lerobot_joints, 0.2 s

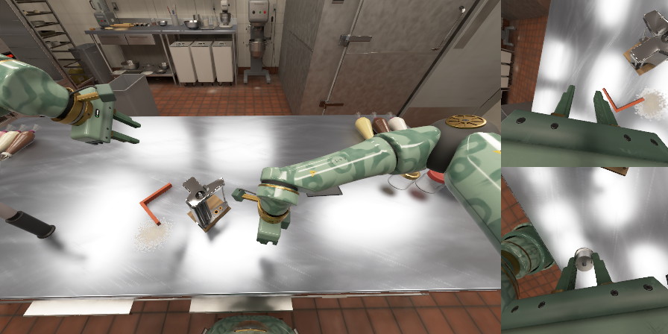R joints 97 22 -109 120 -124 83 -4, 347 -40 117, -2 7 -100, 98 -18 -4, 29. L joints 113 72 -96 112 -114 71 -69, 546 322 315, 55 -24 -80, -83 -4 -56, 36. Torso joints 305. Base. Head 0 46. Camera 159 0 582, 69 0 -72, 0 -100 0
{"right_j1.pos": 97.2, "right_j2.pos": 21.6, "right_j3.pos": -108.6, "right_j4.pos": 120.2, "right_j5.pos": -124.0, "right_j6.pos": 83.0, "right_j7.pos": -3.5, "right_grip.pos": 26, "left_j1.pos": 113.1, "left_j2.pos": 72.5, "left_j3.pos": -96.4, "left_j4.pos": 111.9, "left_j5.pos": -113.9, "left_j6.pos": 70.6, "left_j7.pos": -69.3, "left_grip.pos": 33, "t1.pos": 305.3, "forward.pos": 0.0, "left.pos": 0.0, "turn_left.pos": 0.0, "pan.pos": 0.0, "tilt.pos": 46.2}

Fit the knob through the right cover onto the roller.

{"right_j1.pos": 97.6, "right_j2.pos": 26.8, "right_j3.pos": -105.5, "right_j4.pos": 120.5, "right_j5.pos": -118.8, "right_j6.pos": 80.6, "right_j7.pos": -9.3, "right_grip.pos": 0, "left_j1.pos": 110.7, "left_j2.pos": 72.3, "left_j3.pos": -94.1, "left_j4.pos": 114.1, "left_j5.pos": -111.6, "left_j6.pos": 66.6, "left_j7.pos": -58.3, "left_grip.pos": 37, "t1.pos": 305.3, "forward.pos": 0.0, "left.pos": 0.1, "turn_left.pos": 0.0, "pan.pos": -0.1, "tilt.pos": 46.3}
